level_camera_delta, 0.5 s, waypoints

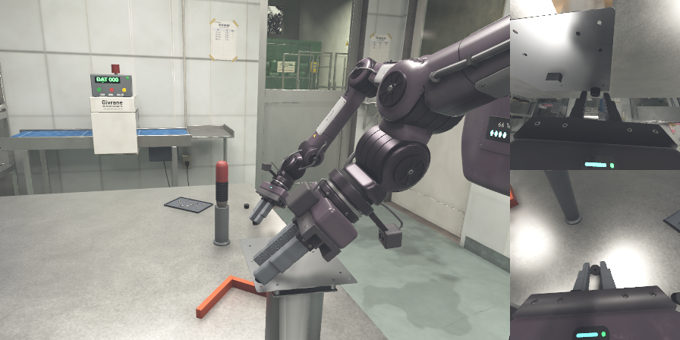R 14 427 1022, -57 71 -41, -58 0 81, 19. L 19 234 405, -71 71 -1, 1 -1 -100, 29. Base. Camera 447, 1 25 97, 100 -3 0

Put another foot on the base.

R500471492498499500482 L501475504501500500500 B500501500
